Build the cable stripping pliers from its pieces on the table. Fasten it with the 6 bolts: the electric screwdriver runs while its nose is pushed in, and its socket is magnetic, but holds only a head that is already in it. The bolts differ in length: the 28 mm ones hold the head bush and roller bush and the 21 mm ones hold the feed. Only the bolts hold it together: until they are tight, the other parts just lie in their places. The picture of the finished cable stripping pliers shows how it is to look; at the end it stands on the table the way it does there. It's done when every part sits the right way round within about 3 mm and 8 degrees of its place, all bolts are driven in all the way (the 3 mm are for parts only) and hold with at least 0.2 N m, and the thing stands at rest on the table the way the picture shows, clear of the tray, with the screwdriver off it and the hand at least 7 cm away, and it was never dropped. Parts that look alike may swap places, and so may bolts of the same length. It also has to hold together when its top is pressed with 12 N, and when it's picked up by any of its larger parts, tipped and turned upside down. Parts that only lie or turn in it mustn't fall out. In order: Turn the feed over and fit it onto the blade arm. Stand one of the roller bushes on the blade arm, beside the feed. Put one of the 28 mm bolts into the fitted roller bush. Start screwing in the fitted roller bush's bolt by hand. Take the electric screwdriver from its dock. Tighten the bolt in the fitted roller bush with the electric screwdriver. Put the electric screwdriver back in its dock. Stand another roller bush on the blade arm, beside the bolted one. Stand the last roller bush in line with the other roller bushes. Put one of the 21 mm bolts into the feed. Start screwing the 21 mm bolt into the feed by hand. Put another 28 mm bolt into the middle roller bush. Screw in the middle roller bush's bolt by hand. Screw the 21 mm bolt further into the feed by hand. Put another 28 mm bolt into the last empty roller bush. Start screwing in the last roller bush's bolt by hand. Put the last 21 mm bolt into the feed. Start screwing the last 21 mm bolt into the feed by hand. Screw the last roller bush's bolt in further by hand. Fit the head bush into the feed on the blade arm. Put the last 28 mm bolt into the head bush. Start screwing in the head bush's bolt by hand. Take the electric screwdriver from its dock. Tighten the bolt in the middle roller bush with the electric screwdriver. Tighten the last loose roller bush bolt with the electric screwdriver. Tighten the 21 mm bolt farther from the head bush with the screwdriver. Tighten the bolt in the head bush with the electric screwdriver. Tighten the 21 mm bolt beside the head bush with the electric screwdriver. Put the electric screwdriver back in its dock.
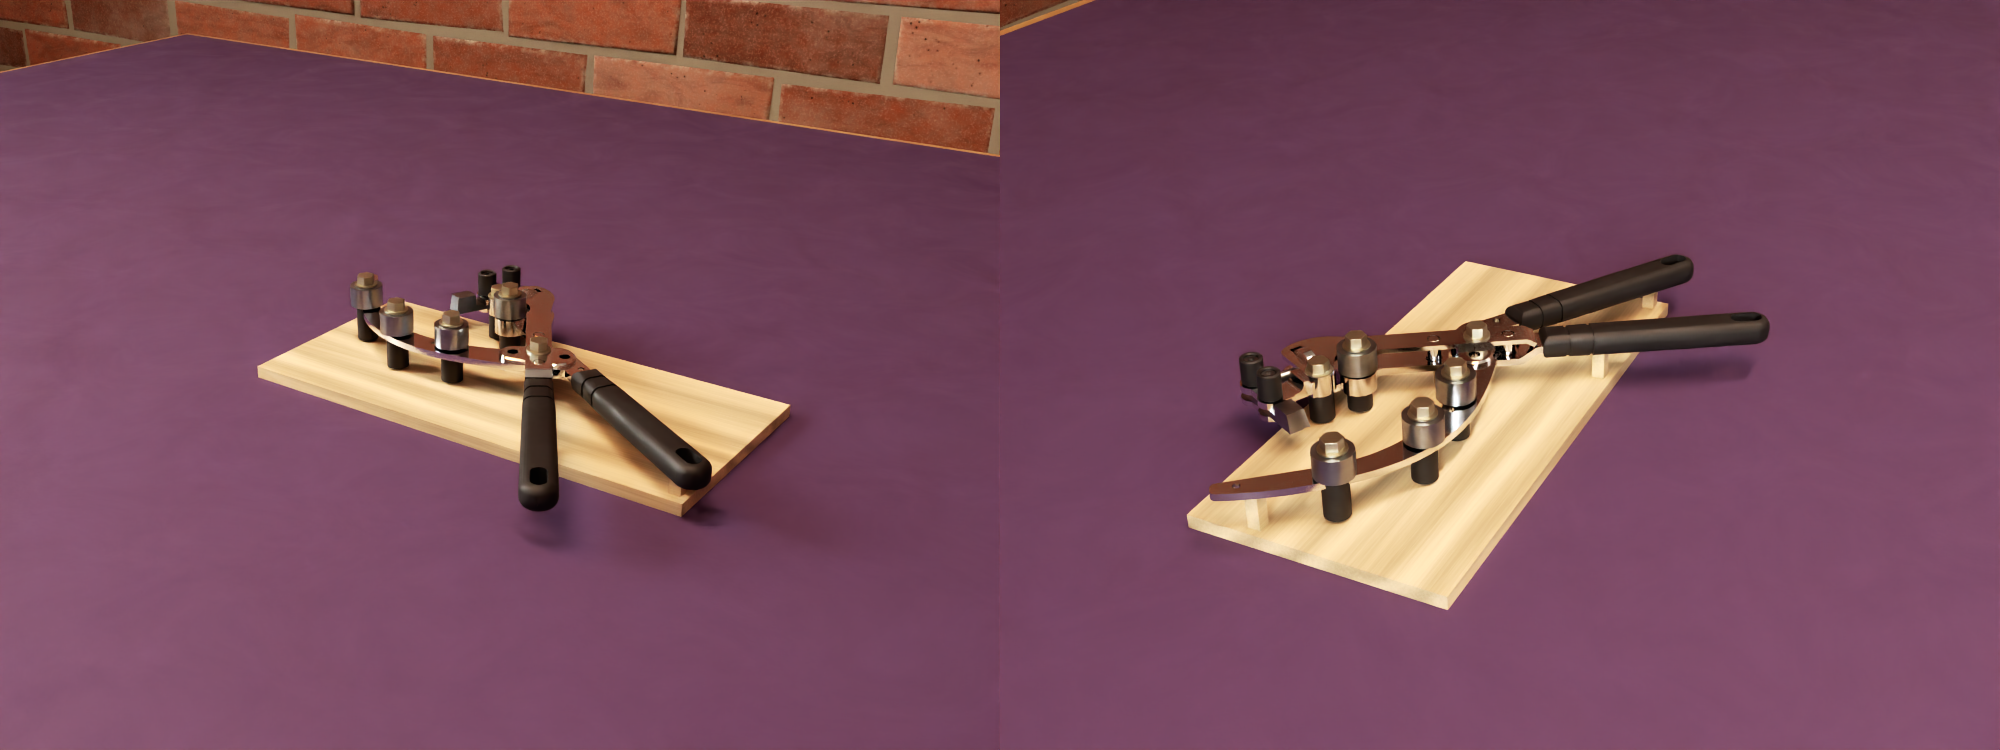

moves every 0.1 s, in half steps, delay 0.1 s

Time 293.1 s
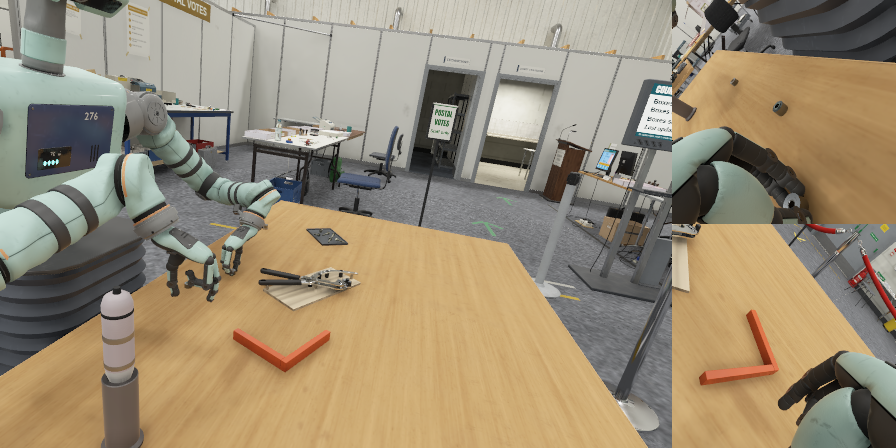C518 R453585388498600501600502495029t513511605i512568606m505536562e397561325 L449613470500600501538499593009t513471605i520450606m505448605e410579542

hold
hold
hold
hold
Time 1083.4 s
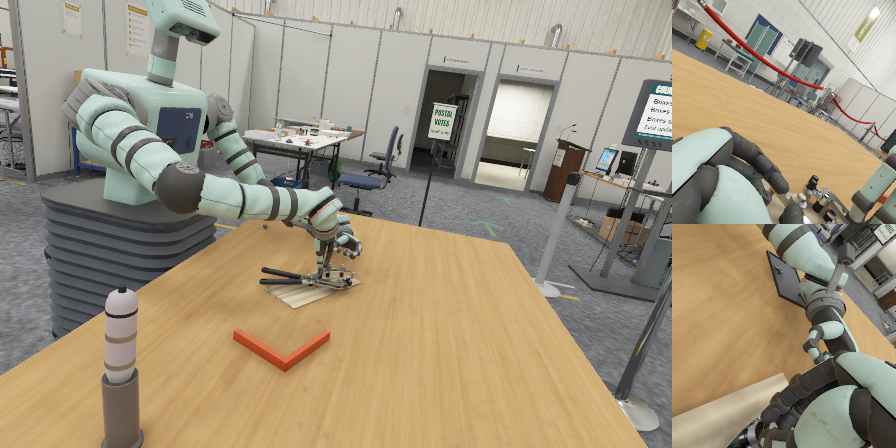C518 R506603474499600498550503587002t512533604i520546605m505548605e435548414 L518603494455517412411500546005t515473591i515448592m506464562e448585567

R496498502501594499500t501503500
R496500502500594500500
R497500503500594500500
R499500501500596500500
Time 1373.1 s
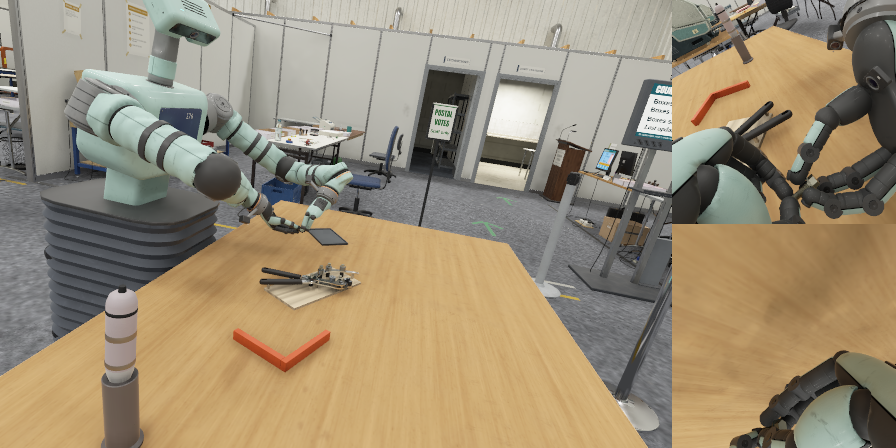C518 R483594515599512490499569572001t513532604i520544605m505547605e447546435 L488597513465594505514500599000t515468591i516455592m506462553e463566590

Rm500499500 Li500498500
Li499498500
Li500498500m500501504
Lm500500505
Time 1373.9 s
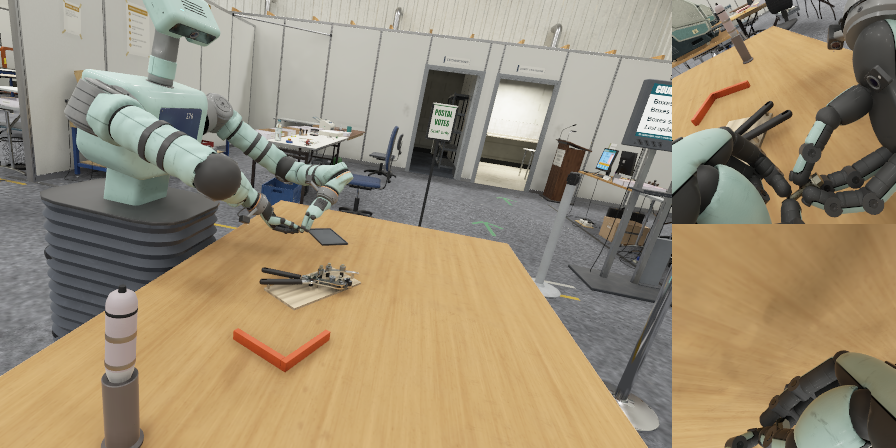C518 R483594515599512490499569572000t513533604i520544605m505547605e447546435 L488597513465594505514500599000t515469591i515451592m505463560e463566590

Rm500499500 Lt500506500i499495500m500500501
Lm500500501
hold
Rm500499499
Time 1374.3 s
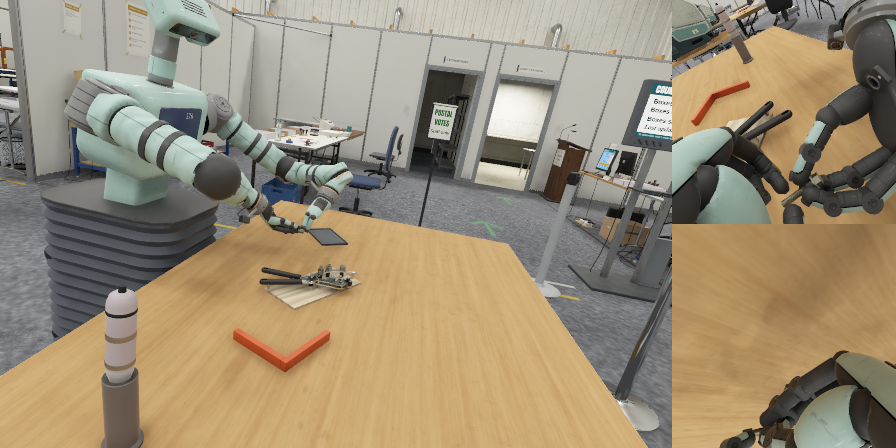C518 R483594515599512490499569572000t513533604i520543605m505546605e447546435 L488597513465594505514500599006t515474591i515447592m505463561e463566590

Lm500501501
hold
L499494499
L501490499
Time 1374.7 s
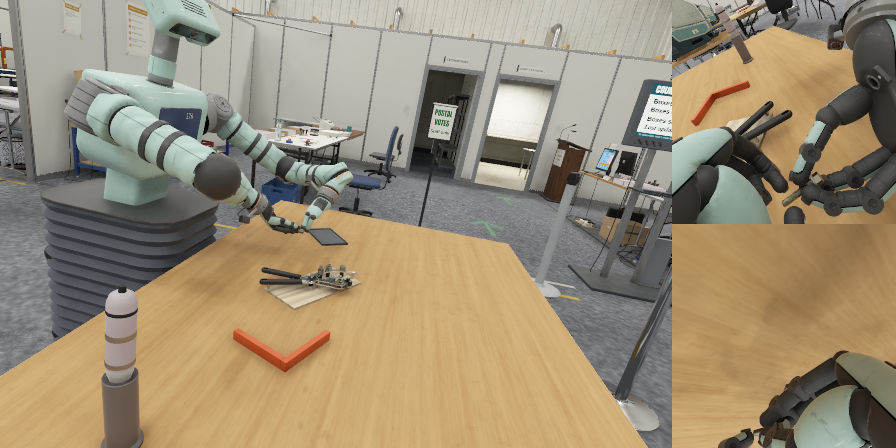C518 R483594515599512490499569572000t513533604i520543605m505546604e447546435 L488597513465594505514500599007t515475591i515447592m505464562e463566590

L507482498
L511470497
L514462497
L517458497
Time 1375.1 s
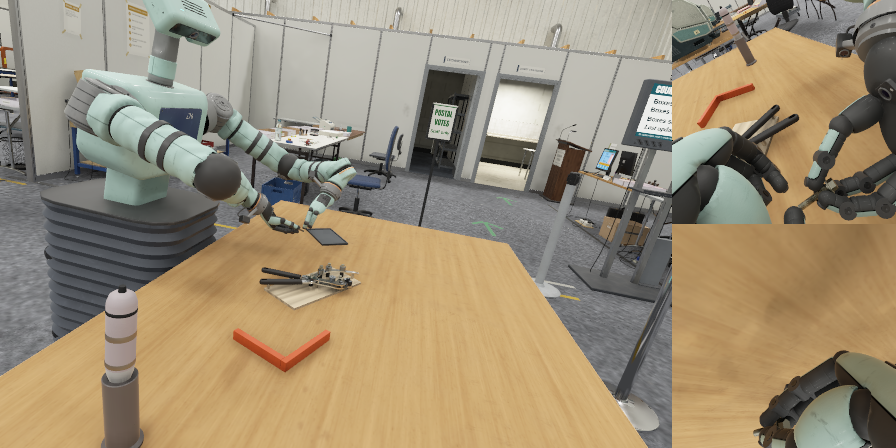C518 R483594515599512490499569572000t513533604i520543605m505546604e447546435 L490593513465594505514500599007t515475591i515447592m505464562e465564589

L514466497
L507478498
hold
L499494499
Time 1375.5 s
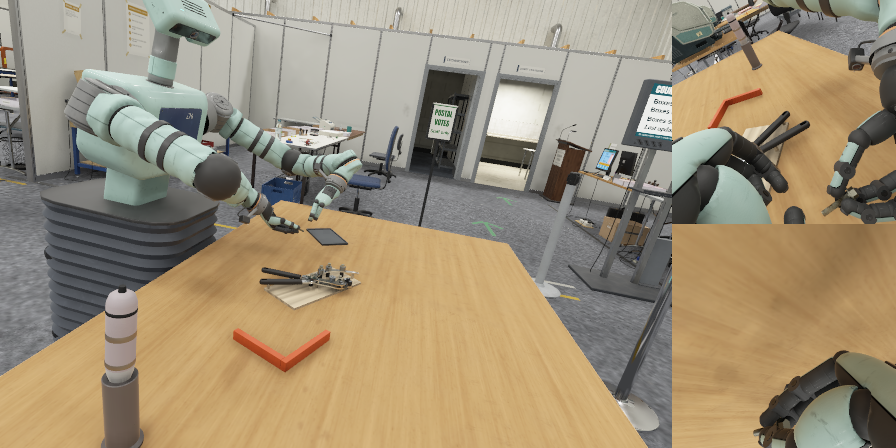C518 R483594515599512490499569572000t513533604i520543605m505546604e447546435 L493587512465594505514500599007t515475591i515447592m505464562e468559588

hold
L497496500
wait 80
Lt500499500i500502500
R496496496 L499498499500498500500t500498499i501503499
R494494492 Lt500494497i501506497m500500498
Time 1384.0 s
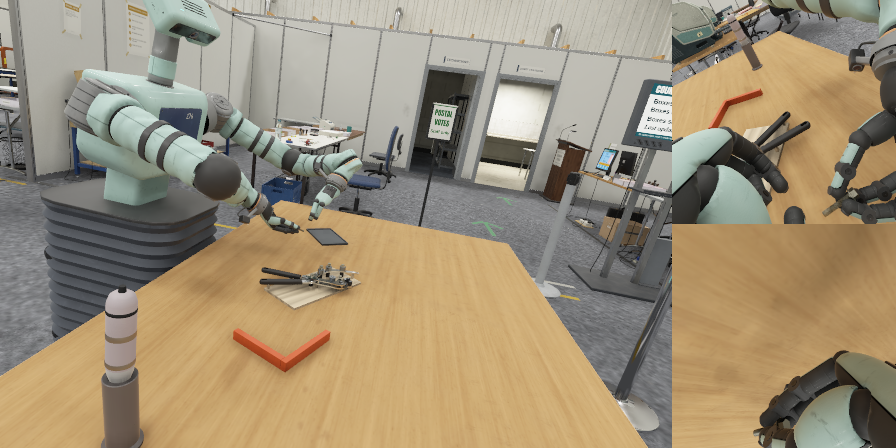C518 R483594514599512490499569572000t513533603i520543605m505546604e447546435 L493587512465594505513500599006t515475591i515448592m505464562e468559588

R489488476 L497500494500492503500t501489495i502510495m500500497
R479480456 L495502490500482506500
R471472435e481472438 L494504486500476508500t500503502i499496502m500500502
R466466419 L494504483499470510500m500500502
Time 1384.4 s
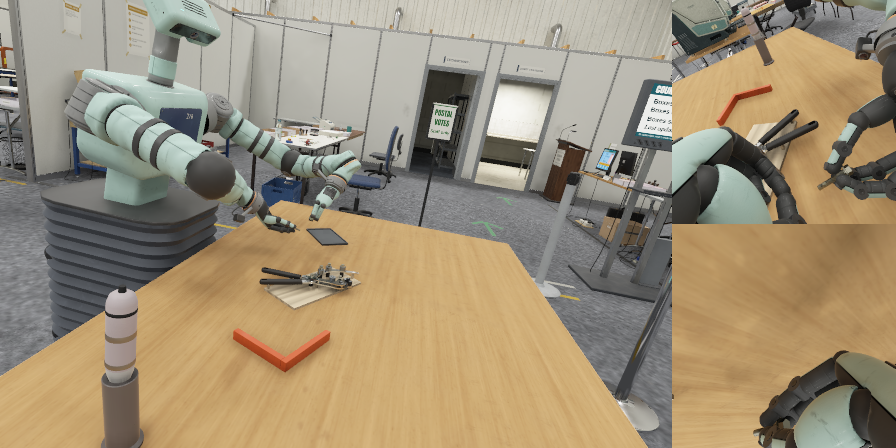C518 R480591507599512490499569572000t513533603i520543605m505546604e445545430 L493588511462592502504500600000t516466587i516456588m505464560e467560589

R467466418499502501500 L494506483499466510500
R475470425500504506500 L494508483498466511500m500500501
R492480441502508513500e474452451 L495508485498466511500e483524503
R511492461504512523500 L495508485498466511500
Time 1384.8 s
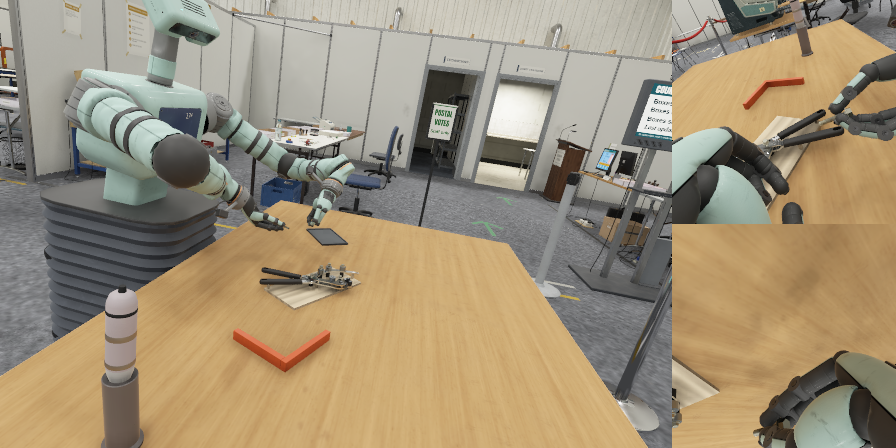C518 R474585490598516488497569572000t513533603i520543605m505546604e438536413 L492590506455589490479500598004t515473590i515449591m505464562e464564591

R526500475505514527500 L495506485495468512500
R533502482508516529500 L494506486493468510500
R535502483508516532500 L492506485495466509500
R533500482510516531500 L491506483495466509500
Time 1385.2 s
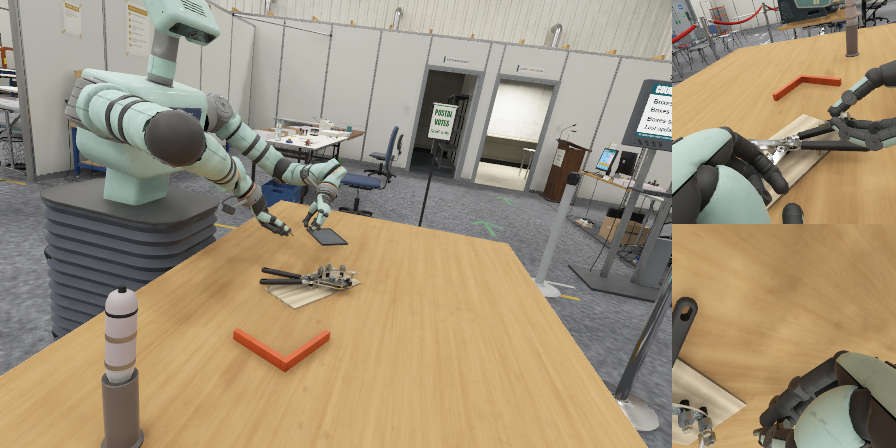C518 R481587484589540478490563577000t513533603i520543605m505546604e437524410 L491592502452584473452500588004t515473590i515449591m505464562e459570593

R533500482512516531500 L491506483493466510500
R532502483512516531500 L492508485493466510500
R532504483514514529500 L492508485493466507500
R533504482514514529500 L492508485492466506500
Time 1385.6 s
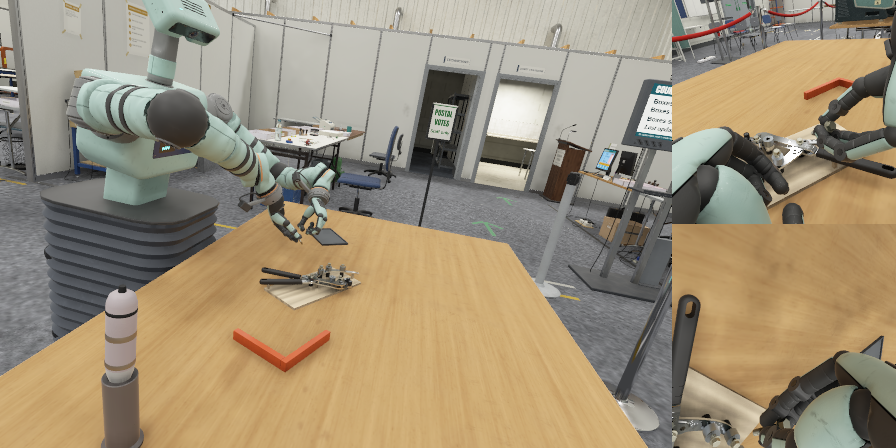C518 R489589480574561473487553584000t513534603i520543605m505546604e437517410 L490594498455578457430500572004t515473590i515449591m505464562e455575595

R533502482514516529500 L491508486490466507500
R533502482515516528500 L490508485490468507500e466538490
R535504480518516528500 L491506483489468506500
R533504479519516526500 L491506483490466505500
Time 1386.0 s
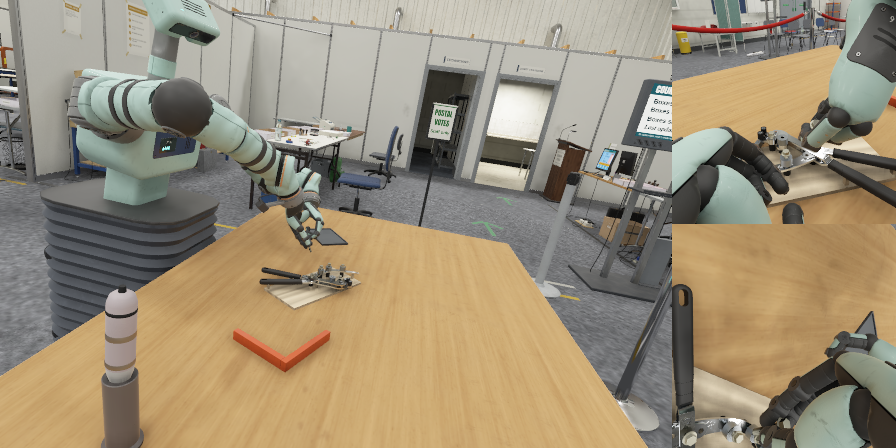C518 R497591475555579474487539591000t513534603i520543605m505546604e438514412 L489596494464572441415500552004t515473590i515449591m505464562e447583594

R532504480519516526500 L489508482490466505500
R533506482521514525500 L489508482489466503500
R533506482522514523500i500501500 L490508485489466503500
R532506480522516523500 L490508485489466503500
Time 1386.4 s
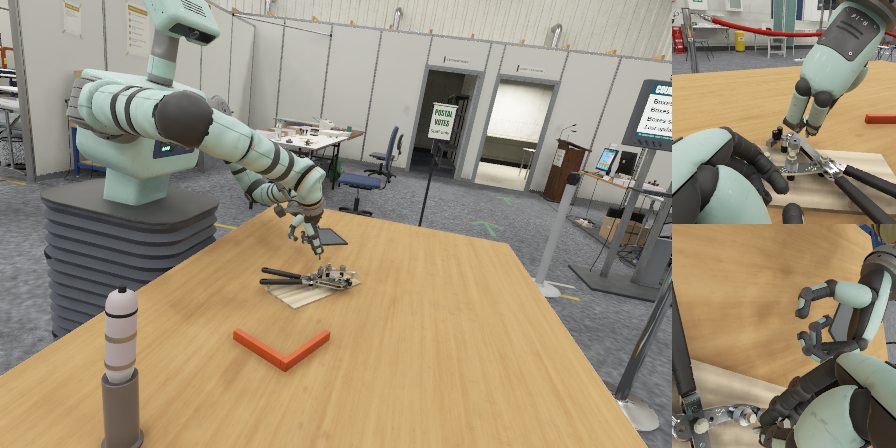C518 R503592472538590481491524597000t513534603i520543605m505546604e439519413 L488598490477567429405500531004t515473590i515449591m505464562e439590590

R532510480522516523500e511542518 L489506482489466500500
R532516480522514520500 L489508482489466500500e437530453
R528516485522512518500 L488508483489466500500e446522461
R522516488519512515500e508554524 L489510482490466499500e450518462
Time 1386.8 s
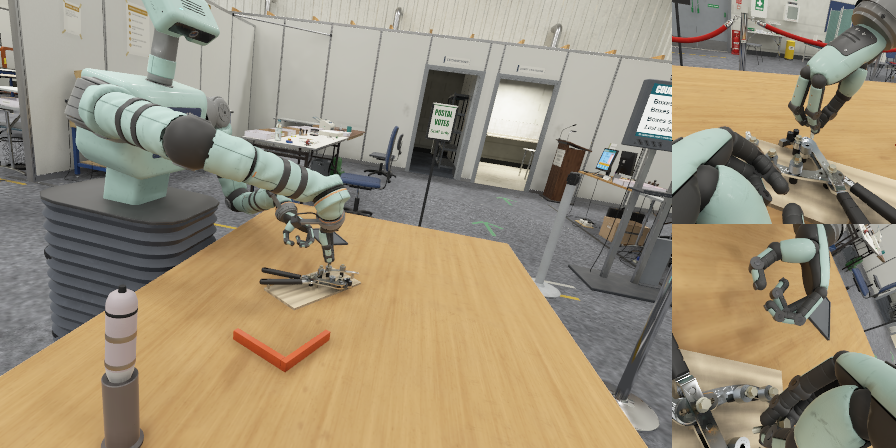C518 R511597467518598496500504600000t513534603i520544605m505546604e441531417 L487600486498559419400500502004t515473590i515449591m505464562e422599579

R515510492512508508500 L489508482490466499500e453514459
R506504497504504504500 L488508481489466498500e455512458
Re500516506 L489506482490470496500e463506463
R497496500 L490506485491476497500e475502471
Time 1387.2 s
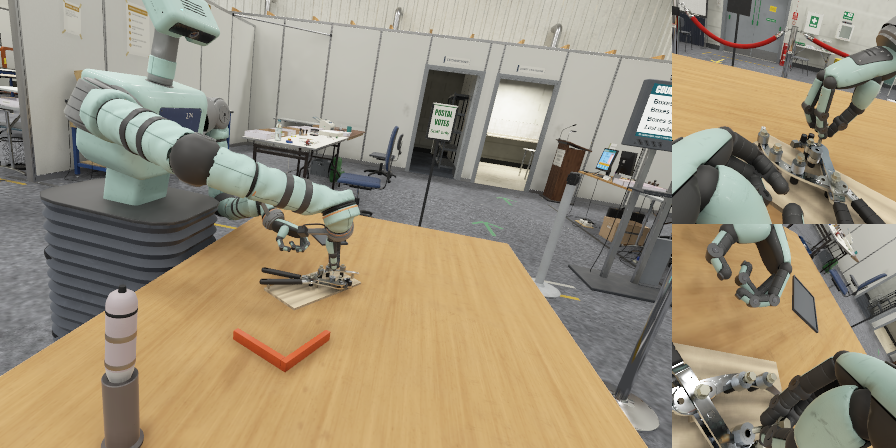C518 R514598466513599501504498600000t513534603i520544605m505546604e442536419 L486602482517552417402500480004t515473590i515449591m505464562e414601572

L493504490494484497500e488500483
R499498501 L497500497499492499500e504500496
Le513498504
L500498500500498500500e516498506
